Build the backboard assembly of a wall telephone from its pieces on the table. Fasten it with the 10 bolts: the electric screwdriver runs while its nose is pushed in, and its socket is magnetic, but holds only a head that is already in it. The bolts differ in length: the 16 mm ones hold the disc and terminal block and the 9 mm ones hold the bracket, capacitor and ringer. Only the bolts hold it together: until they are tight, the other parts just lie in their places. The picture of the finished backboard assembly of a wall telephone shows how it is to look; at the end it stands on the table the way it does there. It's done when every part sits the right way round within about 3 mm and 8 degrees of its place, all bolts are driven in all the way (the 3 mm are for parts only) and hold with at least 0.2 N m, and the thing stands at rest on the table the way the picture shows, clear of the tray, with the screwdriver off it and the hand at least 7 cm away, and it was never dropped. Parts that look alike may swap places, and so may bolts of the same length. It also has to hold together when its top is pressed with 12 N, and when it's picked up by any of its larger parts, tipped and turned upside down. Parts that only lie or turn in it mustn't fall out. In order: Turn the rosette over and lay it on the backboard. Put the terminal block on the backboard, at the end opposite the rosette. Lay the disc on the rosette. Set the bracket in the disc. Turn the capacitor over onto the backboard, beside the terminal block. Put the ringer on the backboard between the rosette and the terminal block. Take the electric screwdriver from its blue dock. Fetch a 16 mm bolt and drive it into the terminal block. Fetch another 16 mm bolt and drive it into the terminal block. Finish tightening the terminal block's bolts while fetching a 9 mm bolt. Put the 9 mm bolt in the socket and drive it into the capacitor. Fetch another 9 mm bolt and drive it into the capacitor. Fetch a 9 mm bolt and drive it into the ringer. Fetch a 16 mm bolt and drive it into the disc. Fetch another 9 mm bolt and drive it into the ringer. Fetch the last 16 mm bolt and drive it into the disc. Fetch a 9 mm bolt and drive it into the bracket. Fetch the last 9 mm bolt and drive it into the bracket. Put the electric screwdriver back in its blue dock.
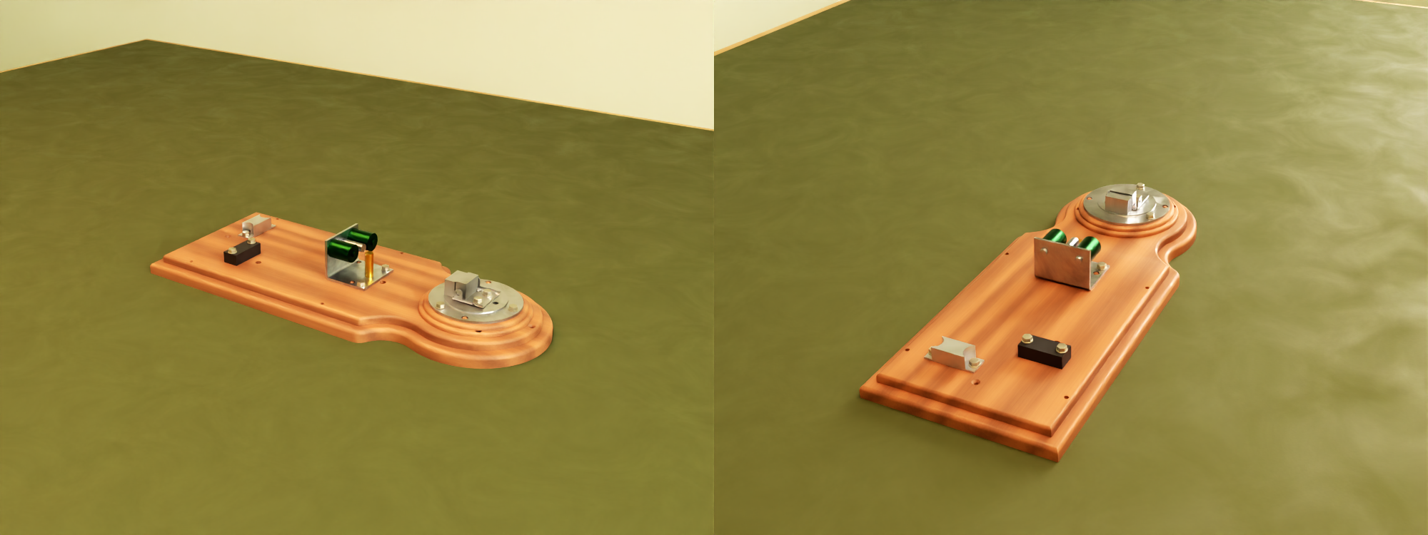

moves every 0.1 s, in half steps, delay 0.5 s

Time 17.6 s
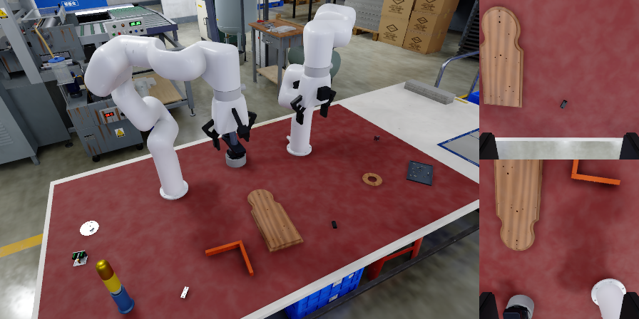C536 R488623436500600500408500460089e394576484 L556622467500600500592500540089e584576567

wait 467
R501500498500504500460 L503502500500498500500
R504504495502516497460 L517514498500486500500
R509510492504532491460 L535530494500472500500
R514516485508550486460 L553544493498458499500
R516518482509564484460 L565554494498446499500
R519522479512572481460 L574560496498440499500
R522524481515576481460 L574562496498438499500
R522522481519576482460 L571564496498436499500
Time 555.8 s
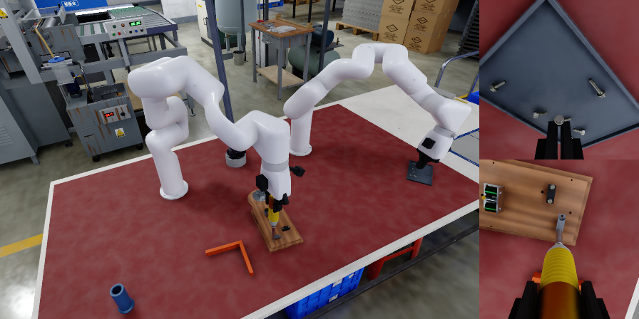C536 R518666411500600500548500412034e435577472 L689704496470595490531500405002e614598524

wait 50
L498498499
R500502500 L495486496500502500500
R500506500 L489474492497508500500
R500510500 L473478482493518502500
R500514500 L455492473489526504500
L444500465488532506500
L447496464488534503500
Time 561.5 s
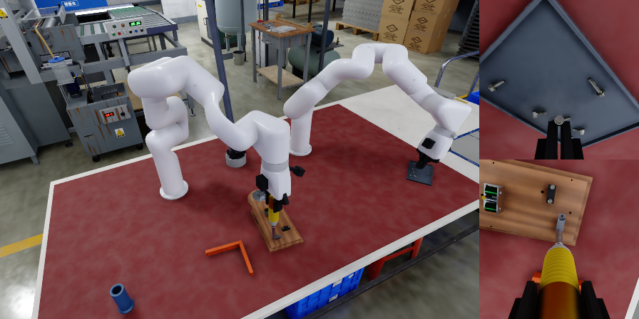C536 R518666411500600500548500412034e435577472 L688704496470595490531500405002e613598524

L444498465486534505500
R497512500 L441498465486532505500
L443498466486532505500
L442496464486534505500
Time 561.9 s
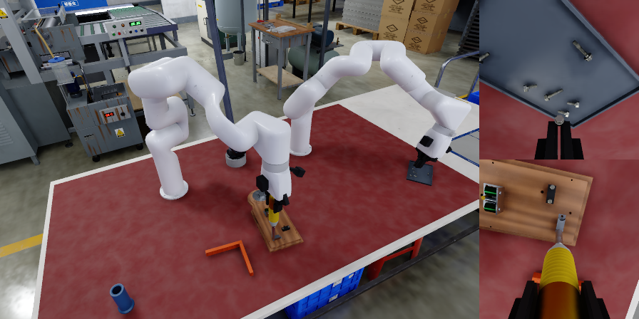C536 R519666411499600500548501412034e435577471 L681700491466593490516495401002e610594525

L440500467485534506500
L440498467484534505500
L443498469484532505500
R500512500 L441496468484532505500
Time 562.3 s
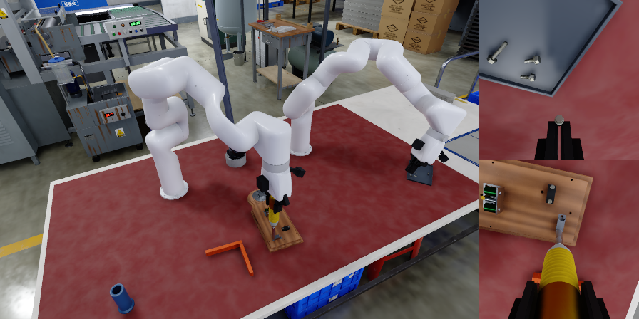C536 R519667411499600500548501412034e435577472 L669700484461591489491485402002e606591525

L442498471484530505500
L439498468484532505500
L442498471482530504500
L442498471481532505500
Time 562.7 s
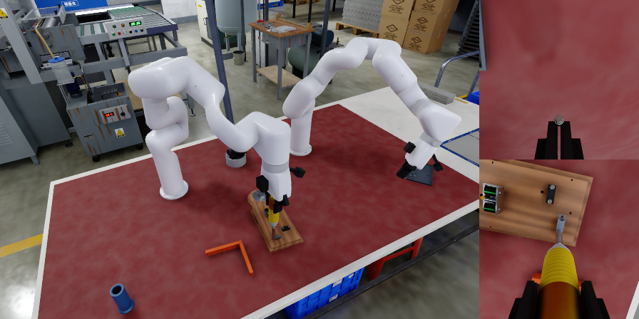C536 R518667411499600500548501412034e435577472 L655699476455589490467473410002e602588525

L439498471481532505500
L437496470481530505500
L439498474481530505500
R499512502 L439500474478530506500
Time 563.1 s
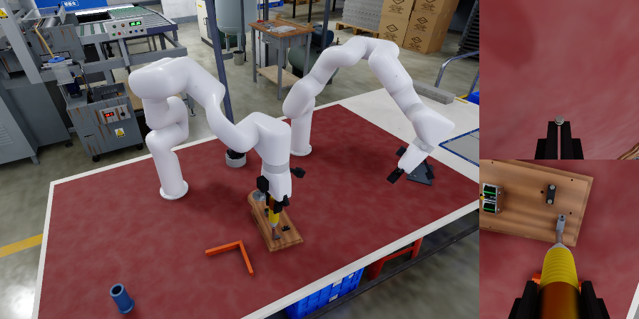C536 R519667411499600500548501412034e435577471 L643699469450586491448461424002e600587526

L438496473478530506500
L441498475479528504500
L439496474478528506500
L438498476478528506500
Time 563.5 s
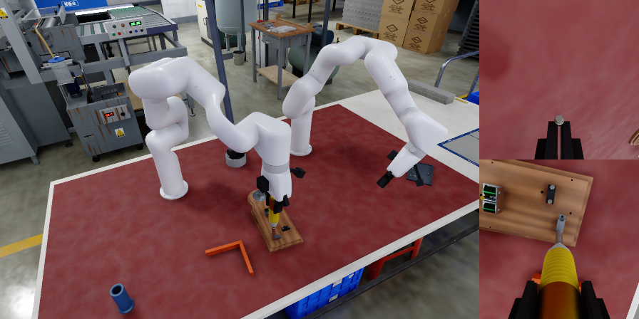C536 R519667411499600500548501412034e435577471 L629698463444582491434449444002e597586525

L440498477476528505500
L437498477476528505500
L437498477476528505500
L437498477475528506500
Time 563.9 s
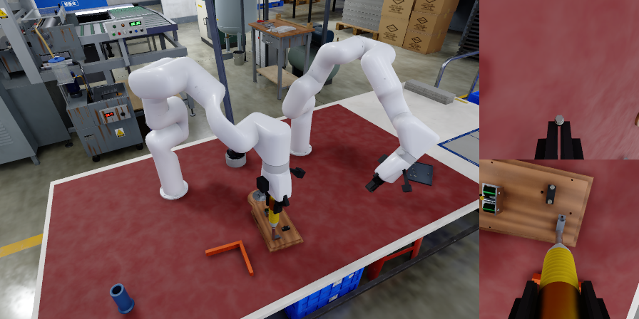C536 R519667411499600500548501412034e435577471 L616698457439579491426439470002e595585525

L437498477475526506500
L439498478476524505500
L439498481475524506500
L438498483475526506500
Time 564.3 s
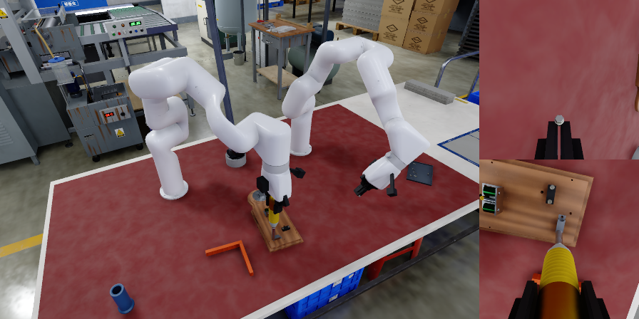C536 R519667411499600500548501412034e435577471 L603697452434575491425434497002e593584524

L437498480474524505500
L436496479474524505500
L436498482474524505500
L435498483472524507500
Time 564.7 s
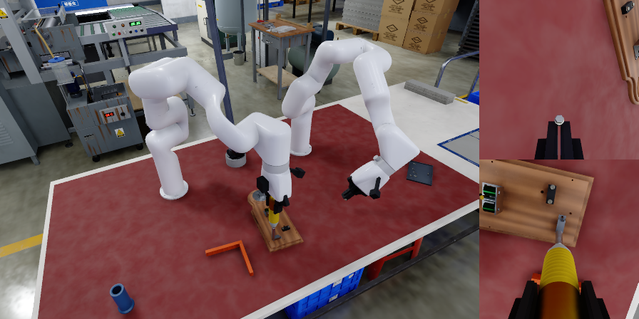C536 R519667411499600500548500412034e435577471 L589697447430570491430433525002e592584523

L434498485471524505500
L437498484471522505500
L435498483471522505500
L434498485471522505500
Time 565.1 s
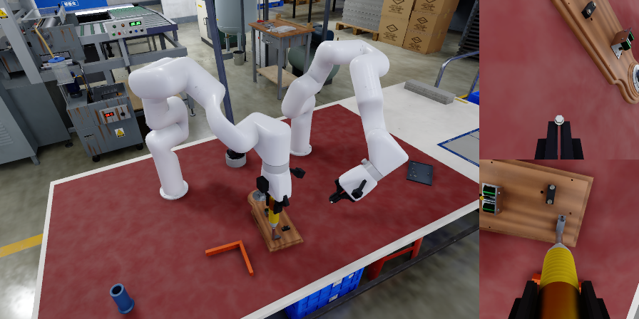C536 R519667411499600500548501412034e435577471 L575696443425566492440438550002e591585521

L434498485471522505500
L437498484471520505500
L435498486471520505500
L435496486471520505500
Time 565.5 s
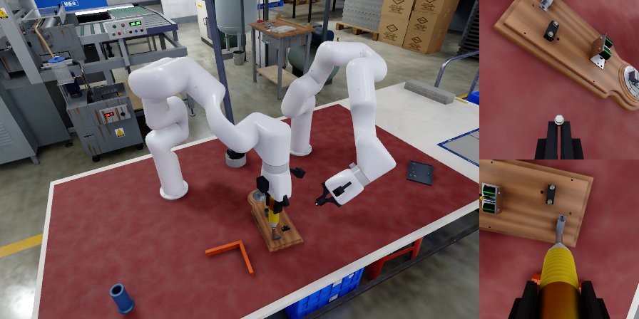C536 R519667411499600500548501412034e435577471 L561696439421561492453449572002e590586519

L433496486470520507500
L434498487470518507500
L436498489470518507500
L440500490471518505500
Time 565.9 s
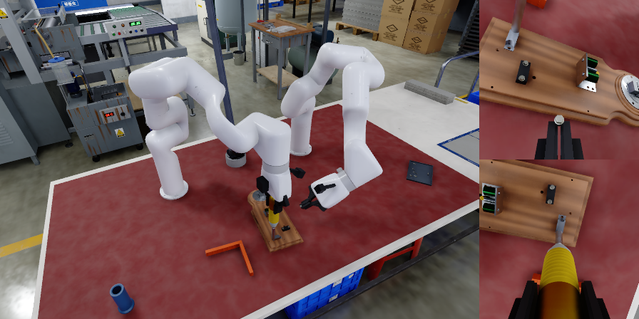C536 R519667411499600500548500412034e435577471 L546696436417556492468465588002e590587516

L453508492478512503500
L470518497486506502500
L485530496493504502500
L494538498497502500500
